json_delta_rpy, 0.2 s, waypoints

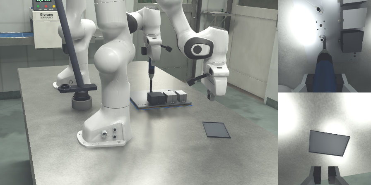R 444 -448 160, 0 0 -100, 26 97 0, 11. L 376 7 205, 6 3 -100, -18 -98 -4, 30. Camera -304 -1487 591, 36 88 -32, 93 -37 3

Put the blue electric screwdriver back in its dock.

{"right": {"position": {"x": 0.0, "y": -0.1, "z": 0.0}}, "left": {"position": {"x": -1.6, "y": -0.4, "z": 10.6}, "rotation": {"roll": -0.1, "pitch": 0.0, "yaw": -0.1}, "grip": 0.00}}
